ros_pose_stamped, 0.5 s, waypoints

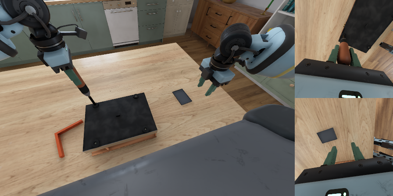R 402 -363 202, 0 -2 -100, -100 0 0, 46. L 543 132 284, 1 -1 -100, -99 -17 -1, 32. Base. Head -18 53. Camera 179 -23 555, 57 -19 -80, -32 -95 0
right_pose: {position: {x: 0.4017, y: -0.3631, z: 0.2023}, orientation: {x: 0.706, y: -0.708, z: 0.009, w: 0.006}}
right_gripper: {position: 0.0455}
left_pose: {position: {x: 0.5427, y: 0.1317, z: 0.2836}, orientation: {x: -0.763, y: 0.646, z: -0.006, w: 0.000}}
left_gripper: {position: 0.0318}
base: {forward: 0.0000, left: 0.0000, turn_left: 0.000}
head: {pan: -0.321, tilt: 0.924}

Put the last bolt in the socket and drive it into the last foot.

right_pose: {position: {x: 0.4016, y: -0.3632, z: 0.2024}, orientation: {x: 0.706, y: -0.708, z: 0.009, w: 0.006}}
left_pose: {position: {x: 0.5434, y: 0.1318, z: 0.2809}, orientation: {x: -0.764, y: 0.646, z: -0.006, w: 0.001}}
left_gripper: {position: 0.0000}
base: {forward: 0.0000, left: 0.0001, turn_left: 0.000}
head: {pan: -0.318, tilt: 0.925}
